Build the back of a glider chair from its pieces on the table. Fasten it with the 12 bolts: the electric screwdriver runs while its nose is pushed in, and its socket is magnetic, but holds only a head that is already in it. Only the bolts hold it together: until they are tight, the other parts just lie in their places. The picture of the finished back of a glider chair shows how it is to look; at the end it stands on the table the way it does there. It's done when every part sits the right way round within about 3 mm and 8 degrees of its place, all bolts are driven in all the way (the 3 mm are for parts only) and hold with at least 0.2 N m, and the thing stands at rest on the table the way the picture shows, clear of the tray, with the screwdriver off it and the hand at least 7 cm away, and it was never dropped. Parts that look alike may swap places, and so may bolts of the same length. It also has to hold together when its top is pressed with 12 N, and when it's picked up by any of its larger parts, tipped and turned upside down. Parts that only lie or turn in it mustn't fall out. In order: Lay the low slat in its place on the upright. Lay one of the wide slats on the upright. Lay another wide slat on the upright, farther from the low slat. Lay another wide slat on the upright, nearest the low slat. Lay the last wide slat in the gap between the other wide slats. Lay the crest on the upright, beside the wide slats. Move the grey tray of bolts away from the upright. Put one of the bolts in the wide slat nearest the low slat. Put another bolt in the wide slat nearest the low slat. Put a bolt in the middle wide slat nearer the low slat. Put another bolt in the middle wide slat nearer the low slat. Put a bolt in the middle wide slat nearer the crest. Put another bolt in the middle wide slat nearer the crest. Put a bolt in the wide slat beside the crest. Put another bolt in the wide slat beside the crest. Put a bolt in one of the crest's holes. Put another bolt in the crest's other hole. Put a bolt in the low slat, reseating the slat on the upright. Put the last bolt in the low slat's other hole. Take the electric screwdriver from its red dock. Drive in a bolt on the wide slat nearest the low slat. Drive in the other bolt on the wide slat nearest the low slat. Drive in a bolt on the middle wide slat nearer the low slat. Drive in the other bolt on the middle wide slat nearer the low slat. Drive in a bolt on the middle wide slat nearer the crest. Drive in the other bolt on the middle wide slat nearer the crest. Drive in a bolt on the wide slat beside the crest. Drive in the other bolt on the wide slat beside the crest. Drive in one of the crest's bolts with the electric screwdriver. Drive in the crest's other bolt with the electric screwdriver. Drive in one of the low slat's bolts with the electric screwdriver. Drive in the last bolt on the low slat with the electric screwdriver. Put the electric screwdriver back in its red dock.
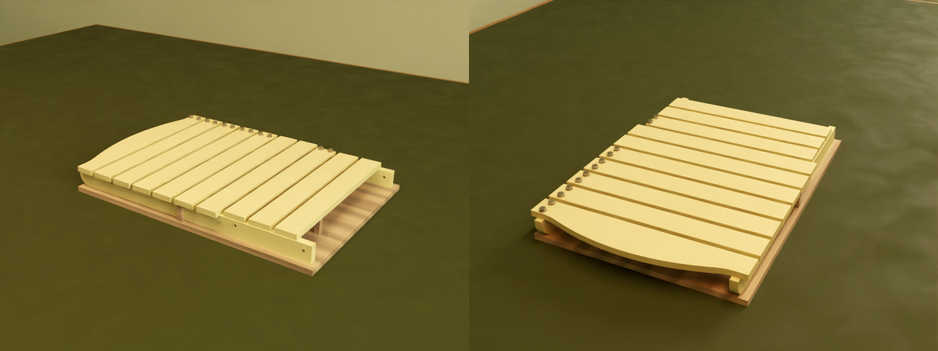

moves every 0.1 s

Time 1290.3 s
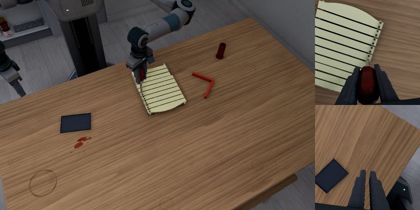C555 R357731421500600501426500567010e277661450 L486749458502600499433500425032e537696525

hold
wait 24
L500501501
L500502501
L500503502
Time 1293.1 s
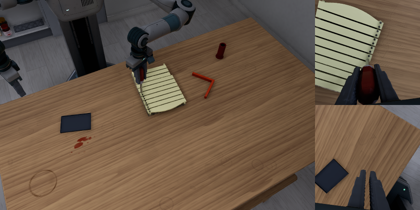C555 R357731421500600501426500567010e277661450 L486749458502600499433500425032e537696525

hold
hold
L500502501
L500502501
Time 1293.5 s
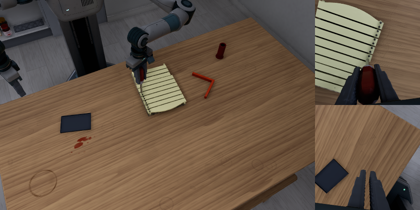C555 R357731421500600501426500567010e277661450 L486749458502600499433500425032e537697525

hold
L500502502
hold
hold
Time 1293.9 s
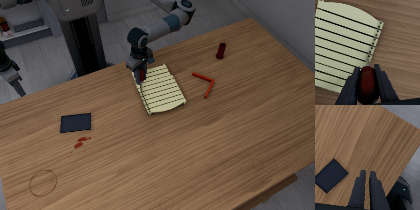C555 R357731421500600501426500567010e277661450 L486750458502600499433500425032e537697525

hold
L500502501
hold
L500503501
